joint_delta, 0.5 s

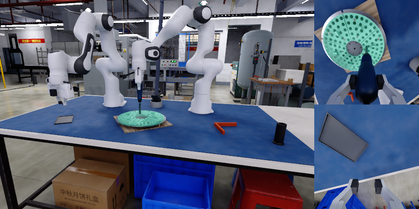R joints 2 12 -8 137 3 31 11, 559 -422 135, 0 0 -100, 34 94 0, 30. L joints 9 -2 47 141 1 40 -20, 330 -35 207, 2 0 -100, -97 -25 -2, 36. Camera 1406 326 380, -95 -21 -24, -22 97 1

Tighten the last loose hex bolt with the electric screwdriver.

L502489499502514505489491
